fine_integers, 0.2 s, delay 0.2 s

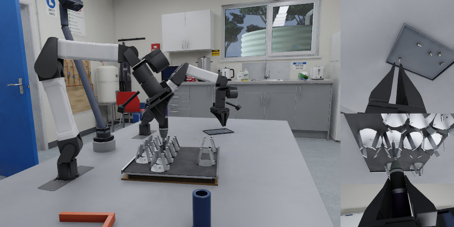R 342 -146 172, 49 23 -84, -43 90 0, 33. L 469 493 35, -6 7 -100, -65 -76 -1, 10. Camera 672 -941 344, -34 93 -16, 94 34 -3
34213,-14556,17157,-5673,25172,1603,3291,46942,49345,3530,-29037,10757,1291,1048

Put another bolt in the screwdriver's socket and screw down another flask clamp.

34293,-14512,17023,-5667,25134,1610,2291,46952,49341,3532,-29030,10784,1256,1048
